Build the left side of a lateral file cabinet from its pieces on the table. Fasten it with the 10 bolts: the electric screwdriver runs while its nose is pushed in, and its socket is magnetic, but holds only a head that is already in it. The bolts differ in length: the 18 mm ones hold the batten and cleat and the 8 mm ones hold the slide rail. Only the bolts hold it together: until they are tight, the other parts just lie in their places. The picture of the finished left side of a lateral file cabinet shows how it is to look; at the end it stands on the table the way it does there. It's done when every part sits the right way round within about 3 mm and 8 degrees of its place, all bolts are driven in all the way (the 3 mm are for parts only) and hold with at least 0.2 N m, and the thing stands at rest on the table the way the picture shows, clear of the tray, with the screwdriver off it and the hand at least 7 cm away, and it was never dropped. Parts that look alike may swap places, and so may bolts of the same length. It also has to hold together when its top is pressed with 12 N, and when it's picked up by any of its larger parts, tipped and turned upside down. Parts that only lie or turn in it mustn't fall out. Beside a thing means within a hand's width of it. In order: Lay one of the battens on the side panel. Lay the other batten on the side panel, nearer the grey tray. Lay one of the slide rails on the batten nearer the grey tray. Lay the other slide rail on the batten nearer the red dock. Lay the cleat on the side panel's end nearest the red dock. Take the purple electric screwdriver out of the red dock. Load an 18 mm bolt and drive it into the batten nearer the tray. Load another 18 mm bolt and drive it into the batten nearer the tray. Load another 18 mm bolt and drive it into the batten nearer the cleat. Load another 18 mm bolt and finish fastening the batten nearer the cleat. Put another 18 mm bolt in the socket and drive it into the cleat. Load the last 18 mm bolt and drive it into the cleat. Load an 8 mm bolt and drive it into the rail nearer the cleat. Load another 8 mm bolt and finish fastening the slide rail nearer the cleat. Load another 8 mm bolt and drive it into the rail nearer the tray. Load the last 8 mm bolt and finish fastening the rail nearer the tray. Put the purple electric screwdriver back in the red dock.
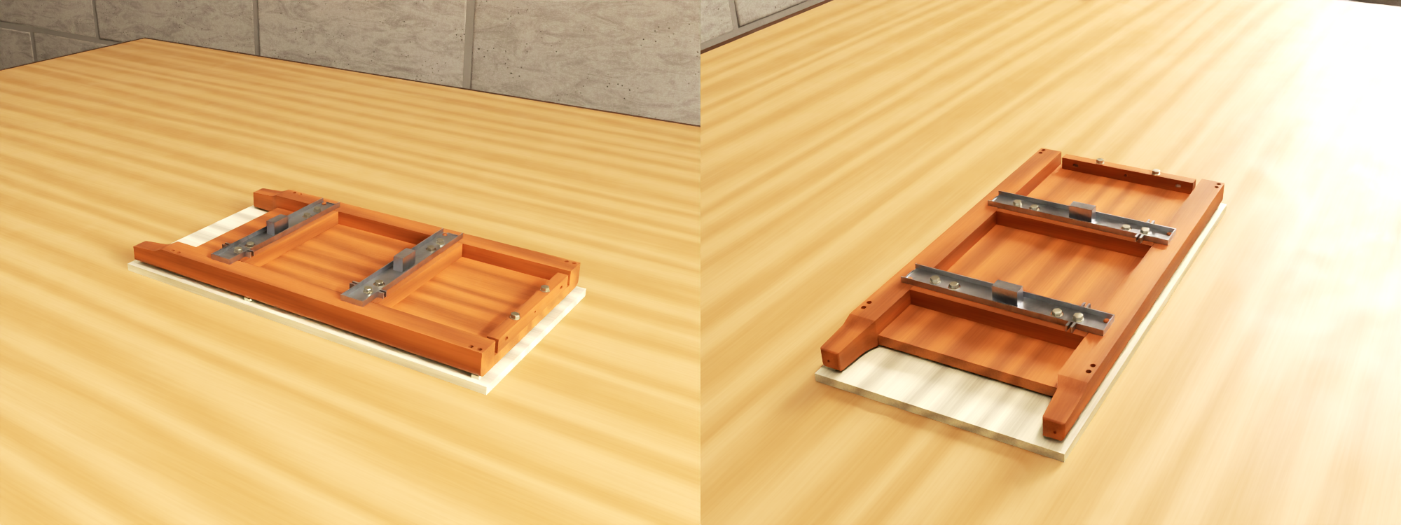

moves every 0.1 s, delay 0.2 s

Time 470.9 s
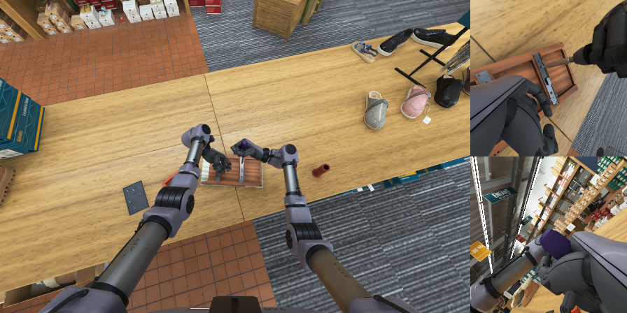C569 R499661316411492454455488589000t535564603i521539566m505538566r489533562l474531559e557645239 L493692305544520413455421459003t515466608i522440609m505457574r489460566l473462560e460628264 E500569

Rm501509492r500508491
Rm501509492r500508491
Rm501509492r500508491
Rr500508491
Rr500508491
Rr500508491
R499502501m501509491r500508491
R499506502m501509491r500508491
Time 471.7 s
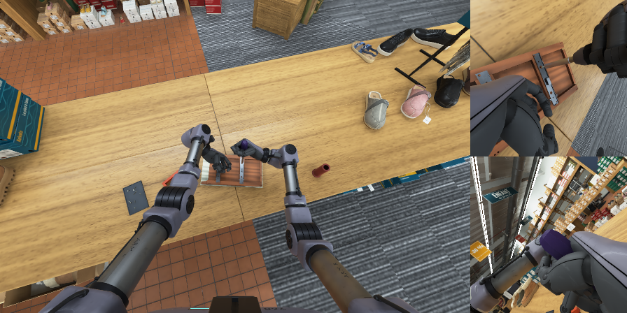C569 R499661316411492454455488589000t535564603i521539566m505538566r489533562l474531559e557645239 L493692305544520413455421459003t515466608i522440609m505457574r489460566l473462560e460628264 E500569

R499505502r500508491
R500502501r500508491
Rm501509492r500508491
Ri500506493m501509492r500508491
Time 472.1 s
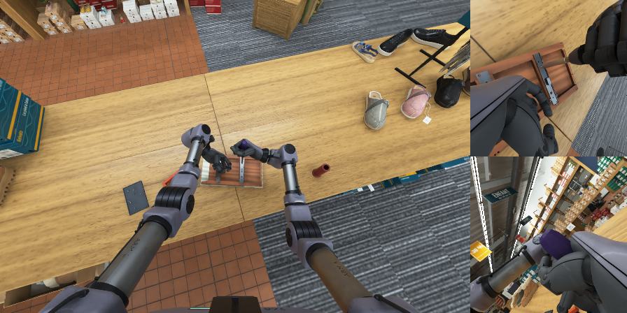C569 R498663317411492454455488589000t535564603i521539566m505538566r489533562l474531559e557644241 L493692305544520413455421459003t515466608i522440609m505457574r489460566l473462560e460628264 E500569

Ri500506493m501509492r500508491
Rr500508491
Rr500508491
Rr500508491
Rm501509491r500508491
R500500500m501509491r500508491
R500503500m501509491r500508491
R500504500r500508491
R500503500m501509492r500508491
R500503500m501509492r500508491
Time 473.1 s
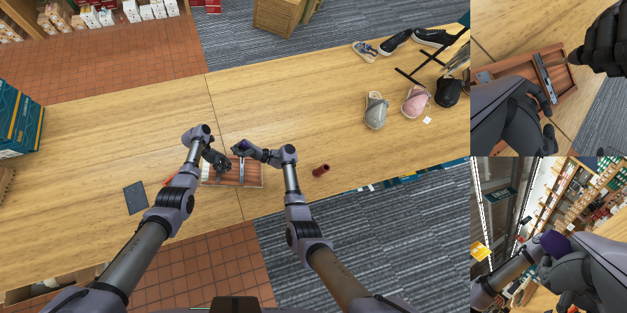C569 R498664316411492454455488589000t535564603i521539566m505538566r489533562l474531559e557644241 L493692305544520413455421459003t515466608i522440609m505457574r489460566l473462560e460628264 E500569

R500503500m501509492r500508491
R500503501r500508491
R500504501r500508491
R501505500m501509491r500508491
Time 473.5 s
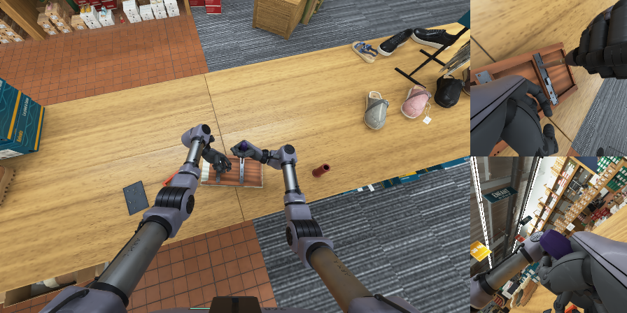C569 R498665316411492454455487589000t535564603i521539566m505538566r489533562l474531559e557644242 L493692305544520413455421459003t515466608i522440609m505457574r489460566l473462560e460628264 E500569

R501504499m501509491r500508491
R501504499r500508491
Rm501509492r500508491
R501504500m501509492r500508491
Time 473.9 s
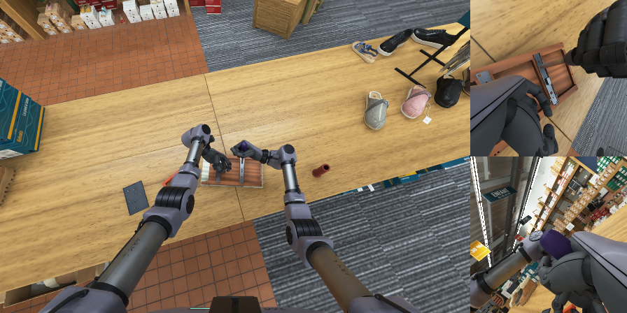C568 R498666317411493454455488589000t535564603i521539566m505538566r489533562l474531559e557644242 L493692305544520413455421459003t515466608i522440609m505457574r489460566l473462560e460628264 E500569

Rm501509492r500508491
R501504500r500508491
Rr500508491
Rr500508491
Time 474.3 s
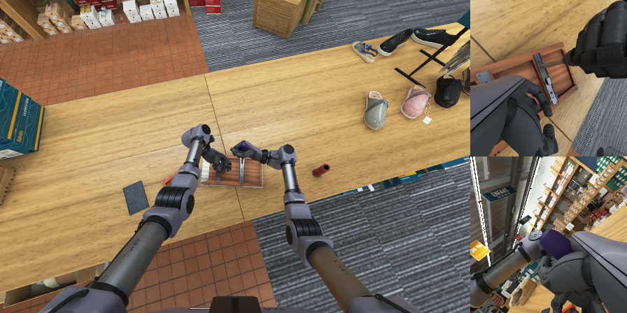C569 R498666317411493454455488589000t535564603i521539566m505538566r489533562l474531559e557644242 L493692305544520413455421459003t515466608i522440609m505457574r489460566l473462560e460628264 E500569

R502504499r500508491
Rr500508491
Rr500508491
R501504499r500508491
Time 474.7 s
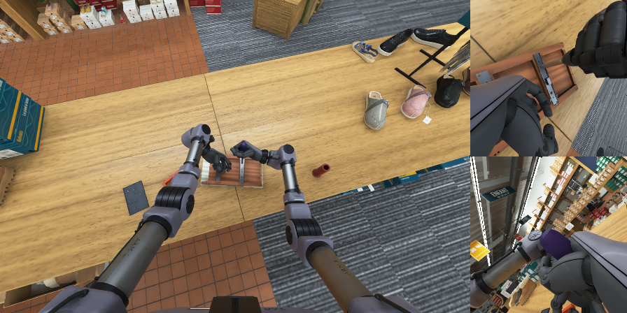C569 R498667317411493455456488589000t535564603i521539566m505538566r489533562l474531559e557644242 L493692305544520413455421459003t515466608i522440609m505457574r489460566l473462560e460628264 E500569

Rm501509491r500508491
R502505500m501509491r500508491
Rr500508491
R502504499m501509492r500508491
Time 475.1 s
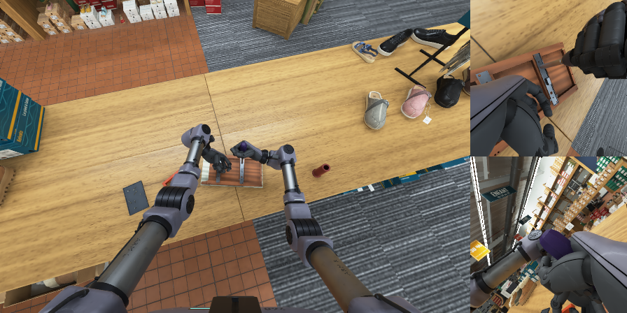C569 R494669313411493455456488589000t535564603i521539566m505538566r489533562l474531559e552646239 L489695302544520413455421459003t515466608i522440609m505457574r489460566l473462560e456631261 E500569

Rm501509492r500508491
Rm501509492r500508491
Rm501509492r500508491
R502504499m501509492r500508491
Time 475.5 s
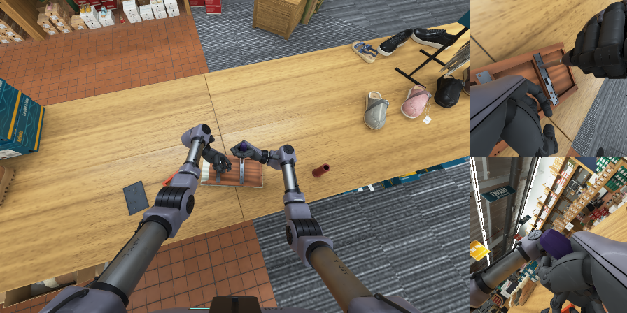C569 R494669313411493455456488589000t535564603i521539566m505538566r489533562l474531559e552646239 L489695302544520413455421459003t515466608i522440609m505457574r489460566l473462560e456631261 E500569

Rr500508491
R501505500r500508491
Rr500508491
Rr500508491
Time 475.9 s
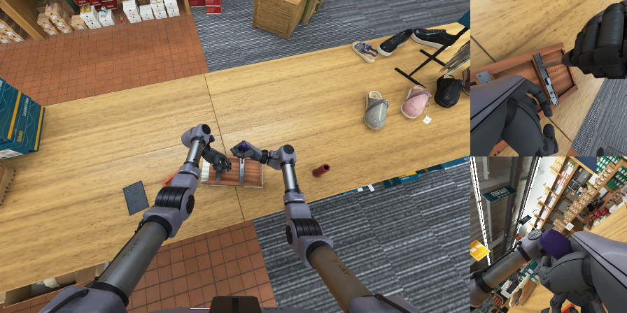C569 R494670313411493455456488589000t535564603i521539566m505538566r489533562l474531559e552646239 L489695302544520413455421459003t515466608i522440609m505457574r489460566l473462560e456631261 E500569

R502504499m501509491r500508491
Rm501509491r500508491
R502504499r500508491
Rm501509492r500508491
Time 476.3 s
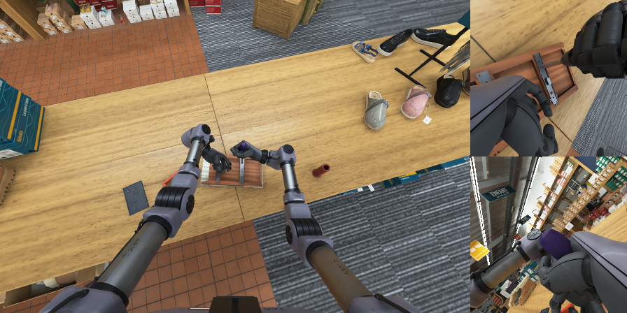C569 R498667317411493455456488589000t535564603i521539566m505538566r489533562l474531559e557644243 L493692305544520413455421459003t515466608i522440609m505457574r489460566l473462560e460628264 E500569

R502505499m501509492r500508491
Rm501509492r500508491
Rm501509492r500508491
Rm501509492r500508491
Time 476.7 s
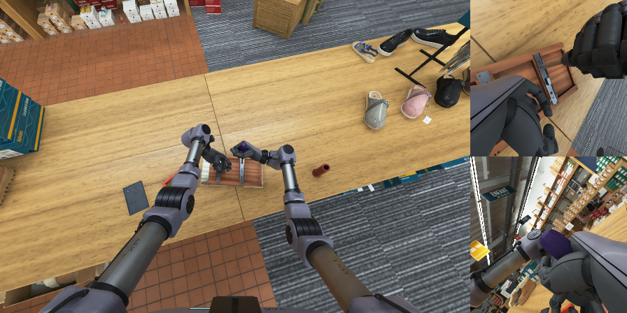C569 R494670313411493455456488589000t535564603i521539566m505538566r489533562l474531559e552646239 L489695302544520413455421459003t515466608i522440609m505457574r489460566l473462560e456631261 E500569

Rm501509492r500508491
Rr500508491
Rr500508491
Rr500508491
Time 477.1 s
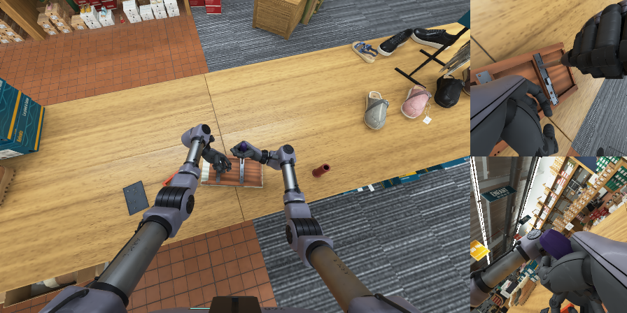C569 R494670313411493455456488589000t535564603i521539566m505538566r489533562l474531559e552646239 L489695302544520413455421459003t515466608i522440609m505457574r489460566l473462560e456631261 E500569

Rr500508491
Rr500508491
R502505500m501509491r500508491
Rm501509491r500508491
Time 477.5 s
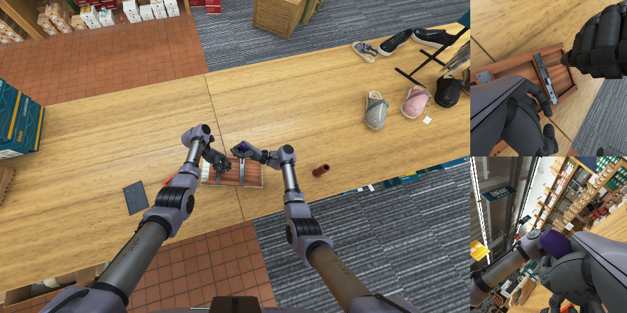C569 R494670313411493455456488589000t535564603i521539566m505538566r489533562l474531559e552646239 L489695302544520413455421459003t515466608i522440609m505457574r489460566l473462560e456631261 E500569

Rr500508491
R502504499m501509492r500508491
Rm501509492r500508491
Rm501509492r500508491
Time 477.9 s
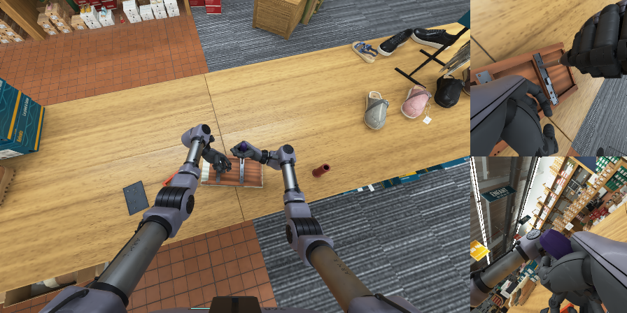C569 R498668317411493455456488589000t535564603i521539566m505538566r489533562l474531559e557643243 L493692305544520413455421459003t515466608i522440609m505457574r489460566l473462560e460628264 E500569

Rm501509492r500508491
Rm501509492r500508491
Ri500506493m501509492r500508491l498510489
R501504500i500506493m501509492r500508491l498510489
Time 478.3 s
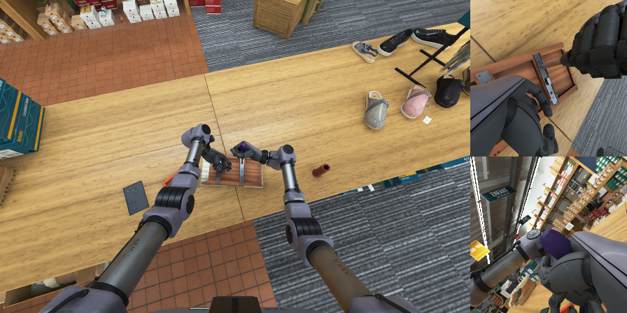C569 R498668317411493455456488589000t535564603i521539566m505538566r489533562l474531559e557643243 L493692305544520413455421459003t515466608i522440609m505457574r489460566l473462560e460628264 E500569

Ri500506493m501509492r500508491l498510489
Ri500506493m501509492r500508491l498509488
Ri500506493m501509492r500508491
R502505499i500506493m501509492r500508491
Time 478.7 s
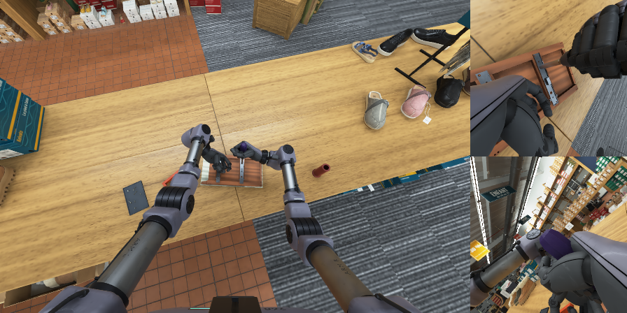C569 R498668317411493455456488589000t535564603i521539566m505538566r489533562l474531560e557643243 L493692305544520413455421459003t515466608i522440609m505457574r489460566l473462560e460628264 E500569

Ri500506493m501509492r500508491
R502504499i500506493m501509492r500508491
Ri500506493m501509492r500508491
Ri500506493m501509492r500508491
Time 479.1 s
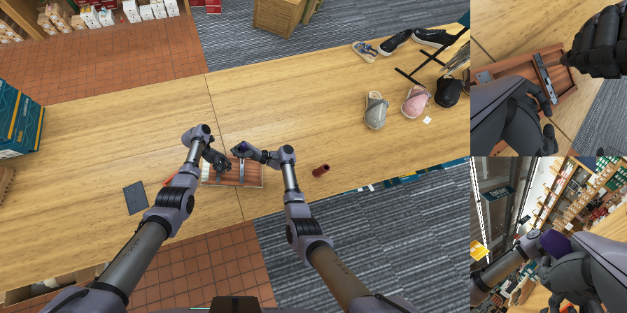C569 R498668317411493455456488589000t535564603i521539566m505538566r489533562l474531560e557644243 L493692305544520413455421459003t515466608i522440609m505457574r489460566l473462560e460628264 E500569

Ri500506493r500508492
Ri500506493r500508492
Ri500506493m501509491r500508492
Ri500506493m501509491r500508491
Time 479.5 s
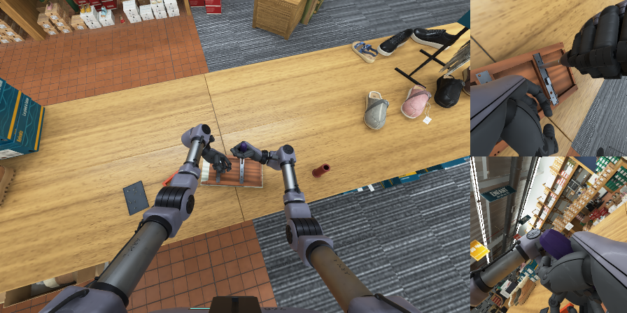C569 R498668317411493455456488589000t535564603i521539566m505538566r489533562l474531560e557644243 L493692305544520413455421459003t515466608i522440609m505457574r489460566l473462560e460628264 E500569

Ri500506493m501509491r500508491
Ri500506493m501509492r500508491
Ri500506493m501509492r500508491
Ri500506493m501509492r500508491
Ri500506493m501509491r500508491
Ri500506493m501509491r500508491
Ri500506493m501509491r500508491
Ri500506493m501509492r500508491l499509487
Ri500506493m501509492r500508491
Ri500506493m501509492r500508491
Ri500506493m501509491r500508491
Ri500506493m501509491r500508491
Ri500506493m501509491r500508491
Ri500506493m501509492r500508491
Ri500506493m501509492r500508491
Ri500506493m501509492r500508491
Ri500506493m501509492r500508491
Ri500506493m501509492r500508491
Ri500506493r500508491
Ri500506493m501509491r500508491
Ri500506493m501509491r500508491
Ri500506493m501509491r500508491
Ri500506493m501509492r500508491
Ri500506493m501509492r500508491
Ri500506493m501509492r500508491
Ri500506493m501509492r500508491
Ri500506493m501509492r500508491
Ri500506493m501509492r500508491
Rr500508491
R502502499m501509491r500508491 L493499499500499500500i500501500
R502500499m501509491r500508491 L481496497t501498499i500503499m500500499l500500499
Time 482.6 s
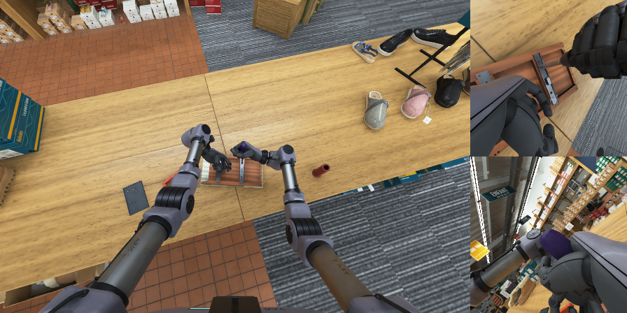C569 R498668317411493455456488589000t535564603i521539566m505538566r489533562l474531559e557644243 L493692305544520413455421459003t515466608i522440609m505457574r489460566l473462560e460628264 E500569

R503499497502499502500m501509491r500508491 L470497494503495503500t501495498i500505498m500500497r500500497l500500497
R507500495504499504500m501509492r500508491 L464499493507488505500t501493498i499506497
R510501492505500505500m501509492r500508491 L460501490509484507500m500500497r500500497l500500497
R512501490507500507500m501509492r500508491 L454502489511482509500t501496499i500503499m500500497r500500497l500500498
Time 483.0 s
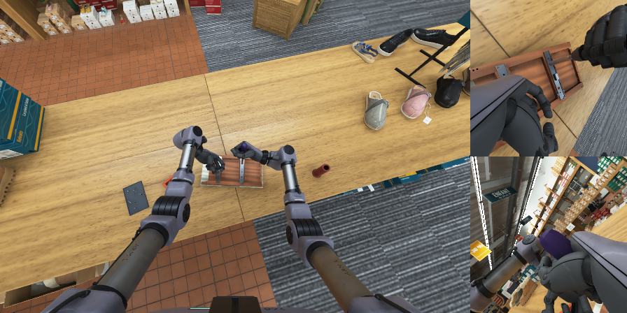C569 R495669313411492455456486589000t535564603i521539566m505538566r489533562l474531559e553646239 L480694301549525416460421453000t516463607i522444608m505457572r489460564l473462558e452636255 E500569

R514501488508500508500m501509492r500508491 L449502489512479511500t499504502i500497503m500500503r500500503l500500503
R515502488508500509500m501509492r500508491 L449503487511478512500
R515503488508500509500m501509492r500508491 L448504487510477513500
R514503489507500508500m501509492r500508491l499509487 L450505488509477514500
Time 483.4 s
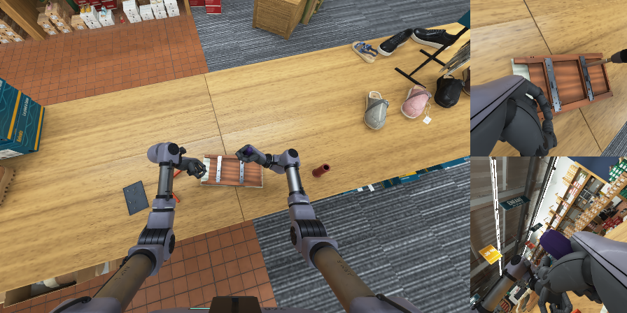C569 R497668310412487454458473587000t535564603i521539566m505538566r489533562l474531559e553645241 L458694299564546439488427433000t516461607i522446608m505457572r489460564l473462557e436648235 E500569

R512503490507500507500m501509492r500508491 L452505488508478515500
R510502492506499506500m501509492r500508491 L451506488507477517500
R507501495504499504500m501509492r500508491 L451507488505477517500
R504497498m501509492r500508492 L450507488504477517500
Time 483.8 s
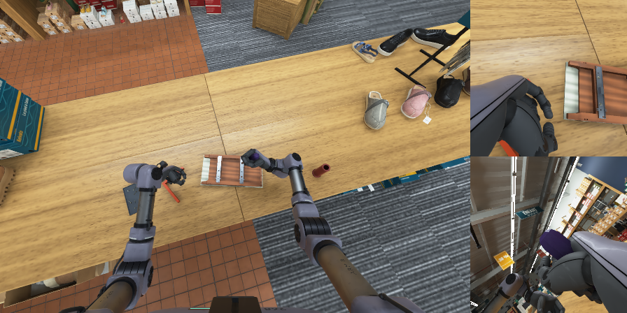C569 R509667307414482452462460583000t535564603i521539566m505538566r489533562l474531559e563643243 L443695296567567469528438427000t515464608i522444610m505457574r489460566l473462559e429649213 E500569

R501493500m501509492r500508492 L449509487502478517500
R500490500m501509492r500508492 L450510487501477518500
R499487500m501509492r500508492 L453510489499477518500
R496481495501500500500m501509492r500508491 L454511489497477519500
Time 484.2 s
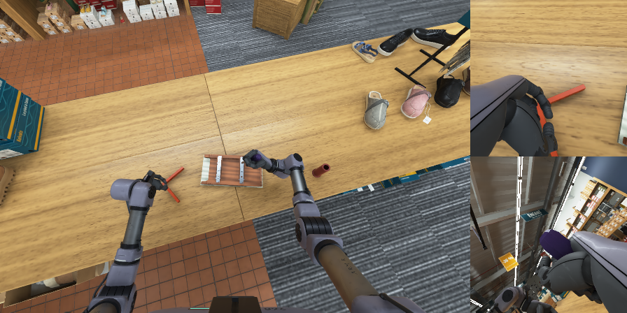C569 R504667305415481451463457582000t535564603i521539566m505538566r489533562l474531559e557644243 L414700291554584493565453440000t515464608i522444610m505457574r489460566l473462559e413648198 E500569

R490475489m501509492r500508491 L454512489496477519500
R482471482501499501500m501509492r500508491 L455514488494477518500
R476469476502499502500m501509492r500508492 L454515489493476518500
R474469475503499502500m501509492r500508492 L455516492492477517500
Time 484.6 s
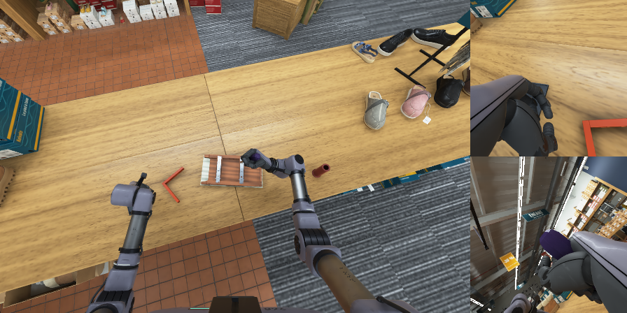C568 R507656302415481450462456581000t535564603i521539566m505538566r489533562l474531559e563647235 L399704286530595504591473469000t515464608i522444610m505457574r489460566l473462559e420646195 E500569

R476473477503498501500m501509492r500508492 L458516493491479515500
R482480483502498501500m501509492r500508492 L469514496493486510500
R488487488502499501500m501509492r500508492 L479512498496493505500
R494493493m501509491r500508492 L489509498
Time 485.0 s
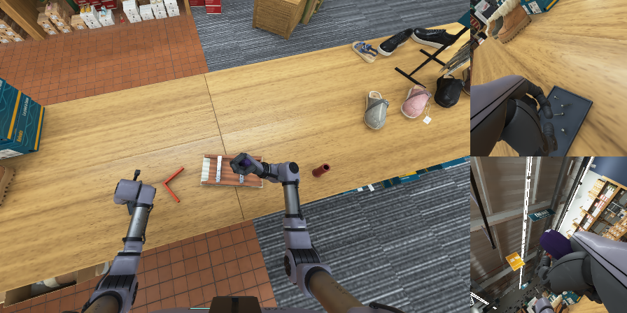C569 R490645291417481448461453579000t535564603i521539566m505538566r489533562l474531559e548651220 L373712282508600499600492501000t515464608i522444610m505457574r489460566l473462559e413648203 E500569

R498497497m501509491r500508492 L496505499
R500499499m501509492r500508492
Rm501509492r500508492
Rm501509492r500508491
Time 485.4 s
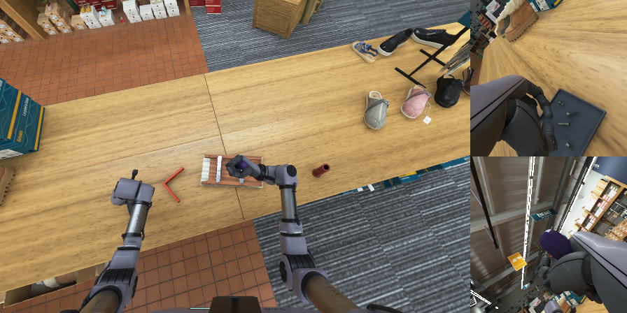C569 R488643288417481448462452579000t535564603i521539566m505538566r489533562l474531559e544652216 L369715282506600497600495505000t515464608i522444610m505457574r489460566l473462559e412648207 E500569

Rm501509492r500508491
Rm501509492r500508491
Rm501509492r500508492
Rm501509492r500508492
Ri500507493m501509492r500508492
Ri500507493m501509492r500508492
Ri500507493m501509492r500508492
Rm501509492r500508492
Ri500506493m501509492r500508492
Rm501509492r500508491l499509488
Rm501509491r500508491
Rm501509491r500508491
Rm501509491r500508492
Rm501509492r500508492
Rm501509492r500508492
Rm501509492r500508492
Rm501509492r500508492
Rm501509492r500508491
Rm501509492r500508491
Rm501509492r500508491
Rm501509492r500508492
Ri500506493m501509492r500508492
Ri500506493m501509491r500508492
Ri500506493m501509491r500508491
Ri500506493m501509491r500508491
Ri500506493m501509492r500508491
Ri500506493m501509492r500508492
Ri500506493m501509492r500508492
Ri500506493m501509492r500508492
Ri500506493m501509492r500508492
Ri500506493m501509492r500508491
Ri500506493m501509492r500508491
Ri500506493m501509491r500508491
Ri500506493m501509491r500508492
Ri500506493m501509491r500508492
Ri500506493m501509492r500508492
Ri500506493m501509492r500508492
Ri500506493m501509492r500508491
Ri500506493m501509492r500508491
Ri500506493m501509492r500508491 L500500500500501500500
Ri500506493m501509492r500508492 L500501500501504501500
Ri500506493m501509492r500508492 L500503501501508502500
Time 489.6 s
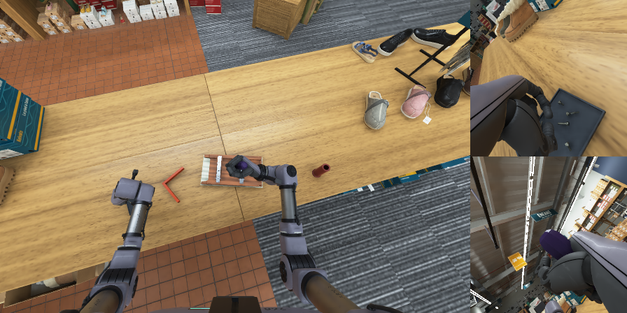C569 R495642289417481447461452578000t535564603i521539566m505538566r489533562l474531559e551650217 L376714282505600497600495505000t515464608i522444610m505457574r489460566l473462559e420647207 E500569

Ri500506493m501509491r500508492 L501506502502511503500
Ri500506493m501509491r500508491 L501508503503513504500
Ri500506493m501509491r500508491 L500510502503513504500
Ri500506493m501509492r500508491 L500511502502512503500
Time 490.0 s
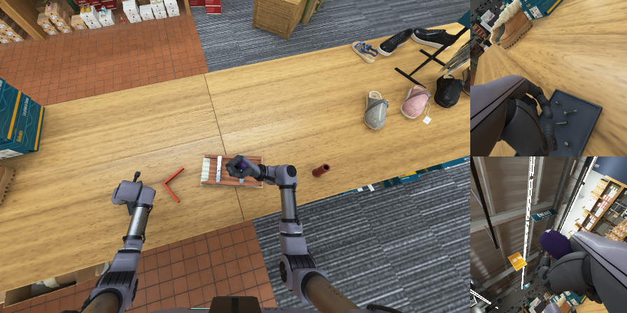C569 R495642289417481447461452578000t535564603i521539566m505538566r489533562l474531559e551650217 L376715283502600498600497494000t515464608i522444610m505457574r489460566l473462559e420647205 E500569

Ri500506493m501509492r500508492 L500509502502509502500
Ri500506493m501509492r500508492 L501507501502505501500
Ri500506493m501509492r500508492 L500505500
Ri500506493m501509492r500508491 L500503500
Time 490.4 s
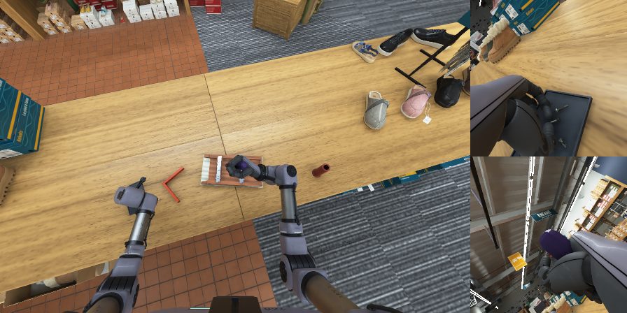C569 R488643288417481448461452579000t535564603i521539566m505538566r489533562l474531559e544652216 L369720284498600501597503477000t515464608i522444610m505457574r489460566l473462559e414648201 E500569

Ri500506493m501509492r500508491 L500503500
Ri500506493m501509492r500508491 Li500499500
Rm501509491r500508492
Rm501509491r500508492 Lt501499502i500501501
Rm501509491r500508492 Lt501496502i500504501
Rm501509492r500508491l498509488
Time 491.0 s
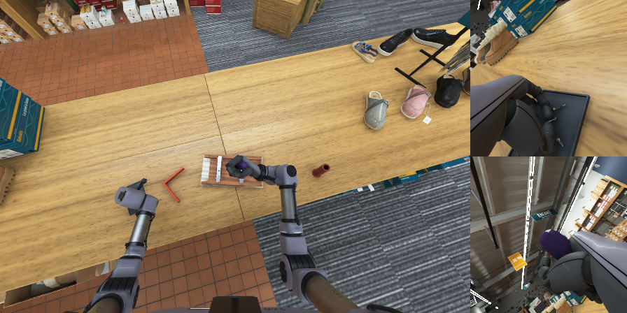C569 R495642289417481447461452578000t535564603i521539566m505538566r489533562l474531559e551650217 L376720284497600502597503475000t515464607i522444609m505457574r489460566l473462559e422647201 E500569

Rm501509492r500508491 Lt500497501i500505500
Rm501509492r500508491 Lt500497500
Rm501509492r500508492 L500502499t500500499i500502499
Rm501509492r500508492 L500501499t501498498i500503497m500500498r500500498l500500498
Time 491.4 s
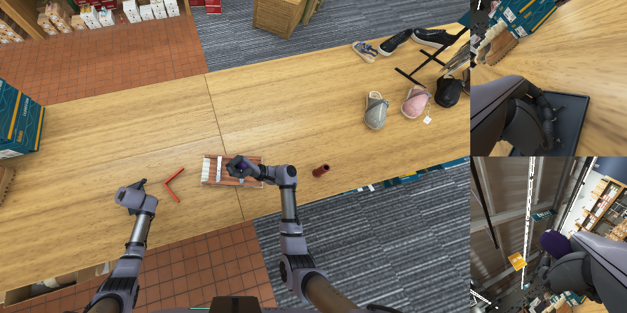C569 R490644286417481447461452579000t535564603i521539566m505538566r489533562l474531559e547653214 L371723281497600502597503475000t516460608i521448610m505457574r489460566l473462559e417650198 E500569

Rm501509492r500508492 L501499499m500500497r500500497
Ri500506492m501509491r500508491 L501496499t501496499i500503498m500500497l500500497
Ri500506492m501509491r500508491 L500492500m500500497r500500497
Rm501509491r500508491 L500491500m500500497r500500497l500500498
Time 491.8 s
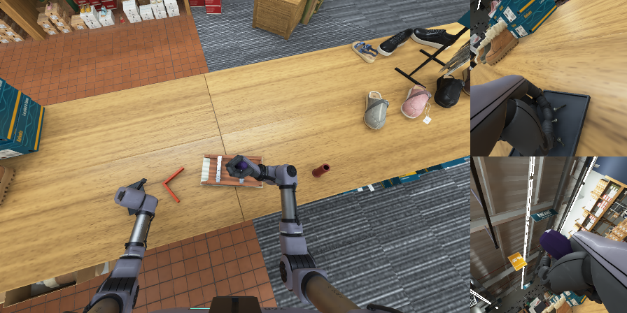C569 R488643288417481448461452579000t535564603i521539566m505538566r489533562l474531559e544652216 L369721284497600502597503475000t516460607i521449609m505457572r489460564l473462558e414648201 E500569

Ri500506493m501509492r500508492 L500494500m500500497l500499498
Ri500506493m501509492r500508492 Li500504498r500499498
Ri500506493m501509492r500508492
Ri500506493m501509492r500508492
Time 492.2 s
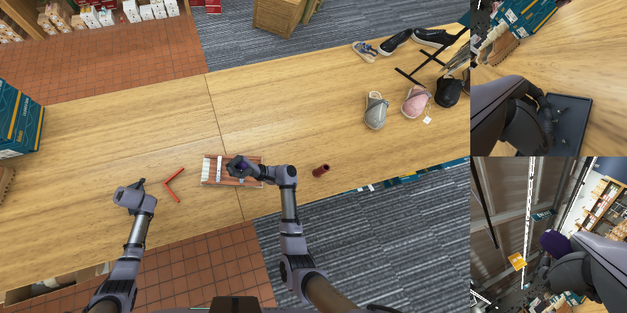C569 R488643288417481448461452579000t535564603i521539566m505538566r489533562l474531559e544652216 L369718283497600502597503475000t516459608i521448609m505457568r489460560l473462555e413648199 E500569

Ri500506493m501509492r500508492
Ri500506493m501509492r500508492
Ri500506493m501509492r500508491
Ri500506493m501509492r500508491
Ri500506493m501509492r500508491
Ri500506493m501509492r500508492
Ri500506493m501509492r500508492
Ri500506493m501509491r500508492
Ri500506493m501509491r500508491l498509489
Ri500506493m501509491r500508491
Ri500506493m501509492r500508491
Ri500506493m501509492r500508491 L505495502
Ri500506493m501509492r500508491 L514488504502501499500
Ri500506493m501509491r500508491 L526483506506504497500
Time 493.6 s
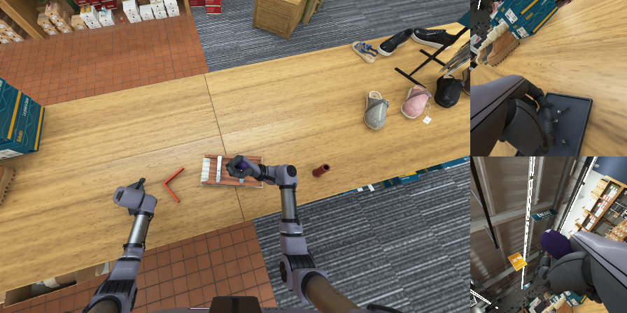C569 R495642289417481447461452578000t535564603i521539566m505538566r489534562l474531560e551650217 L376717284497600502597503476000t516459608i521449609m505457568r488459560l473461555e421647200 E500569

Ri500506493m501509491r500508491 L537483507512508494500
Ri500506493m501509491r500508491 L544484508516511492500
Ri500506493m501509492r500508491 L545486508517512491500
Ri500506493m501509492r500508491l499509488 L546487509517512489500
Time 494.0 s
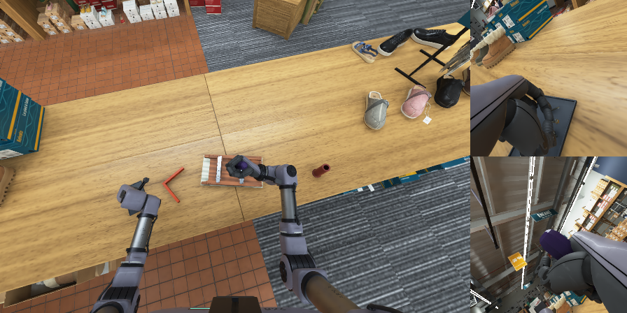C569 R490644286417481447461452579000t535564603i521539566m505538566r489534562l474531560e547653214 L382713284502599512595502470000t516459608i521449609m505457568r488459560l473461555e419650191 E500569

Ri500506493m501509492r500508491l499509488 L547489510517512488500
Ri500506493m501509491r500508491l499509488 L548490511516512488500
Ri500506493m501509491r500508491l499509488 L549490511515512487500
Ri500506493m501509491r500508491l499509488 L549490511515512486500
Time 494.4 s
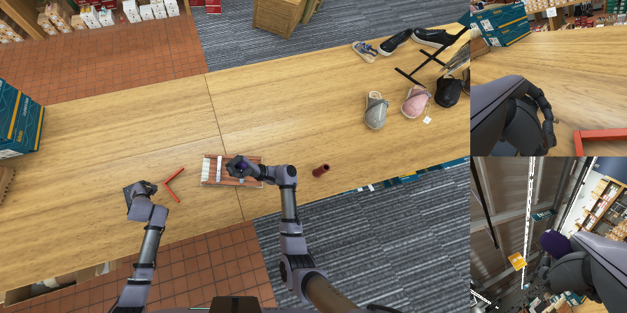C569 R495642289417481447461452578000t535564603i521539566m505538566r489534562l474531560e551650217 L407704291520592534589498454000t516459608i521449609m505457568r488459560l473461555e431647184 E500569

Ri500506493m501509491r500508491l499509488 L549490512515512485500
Ri500506493m501509491r500508491l499509488 L548491511514512485500
Ri500506493m501509492r500508491l499509488 L548492511513512485500
Ri500506493m501509492r500508491l499509488 L549493512512512484500
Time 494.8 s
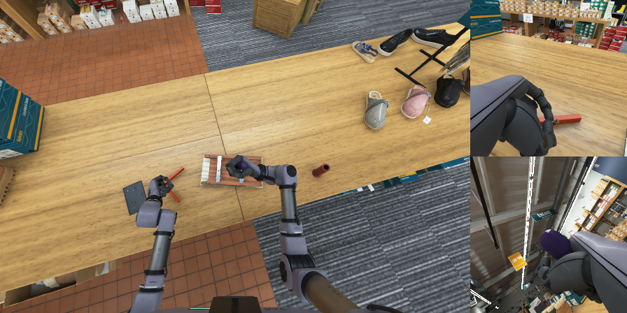C569 R495642289417481447461452578000t535564603i521539566m505538566r489534562l474531560e551650217 L429699297543577547578493438000t516459608i521449609m505457568r488459560l473461555e441647180 E500569

Ri500506493m501509492r500508491l499509488 L549494512511512483500
Ri500506493m501509491r500508491l499509488 L546494512511511484500
Ri500506493m501509491r500508491l499509488 L545494512510511484500
Ri500506493m501509491r500508491 L547495512509512483500
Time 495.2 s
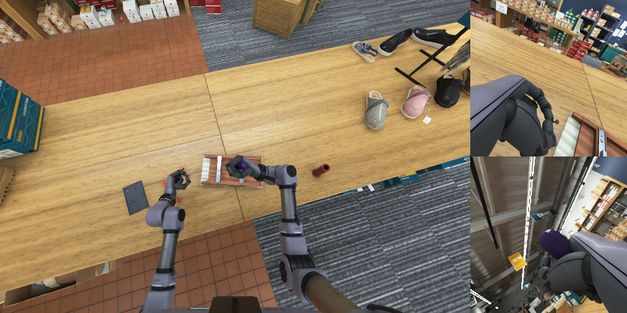C569 R495642289417481447461452578000t535564603i521539566m505538566r489534562l474531560e551650217 L451696302567556549565490424000t516459608i521449609m505457568r488459560l473461555e449648181 E500569

Ri500506493m501509491r500508491l499509487 L549495514508512483500
Ri500506493m501509491r500508491l499509487 L550496513507512483500
Ri500506493m501509492r500508492l499509487 L549498512506511484500
Ri500506493m501509492r500508492l499509488 L542500509504508488500
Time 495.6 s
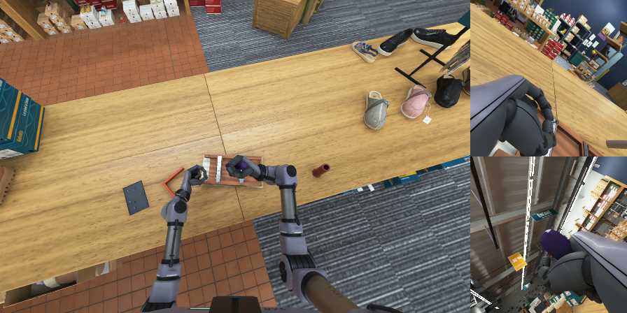C569 R488643288417480448462452579000t535564603i521539566m505538566r489533562l474531559e544652216 L466693307585531543548488413000t515459608i521449609m505457568r488459560l473461555e445651187 E500569

Ri500506493m501509492r500508492l499509488 L532500506502504494500
Ri500506493m501509492r500508492l499509488 L520500502
Ri500506493m501509491r500508491l499509488 L510500500
Ri500506493m501509491r500508491l499509488 L503501500
